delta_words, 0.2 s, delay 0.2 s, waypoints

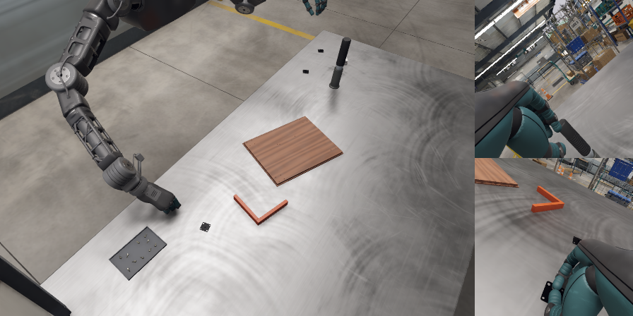R -229 964 604, 9 98 19, 90 0 -43, 0, tips 18 39 105, 19 55 107, 7 44 63, -10 43 56. L 319 651 1341, 34 91 -25, -62 42 66, 15, tips 15 -32 124, 21 -62 126, 4 -62 125, -12 -63 122. Base. Camera 962, 0 76 65, 100 0 0

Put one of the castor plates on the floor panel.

R up 8 tipaway 0t501504498i501495498m500500500r500500500 L down 1 near 1 tipaway 0 open 1t500500500i500500500m500500500r500500500
